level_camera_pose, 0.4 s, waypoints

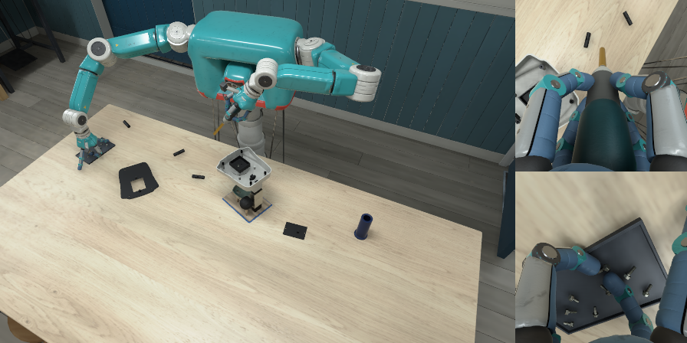R -748 1077 1089, 0 100 0, -93 0 37, 9, tips 0 -11 111, 92 0 112, 0 12 111, -95 0 110. L -97 726 929, -55 82 16, -64 -53 55, 23, tips 0 20 123, 17 0 123, 0 -16 123, -18 0 123. Base. Camera 1079, -1 74 67, 100 1 0
R313769522500600500407500537009t500500500i500500500m500500500r500500500 L476681482445582516436447555023t500500500i500500500m500500500r500500500 B500500500

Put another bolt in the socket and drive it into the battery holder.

R313770522500600500407500537000t500507500i504500497m500493500r499500498 L476681482445582516436447555008t502478488i468499478m508533474r529498481
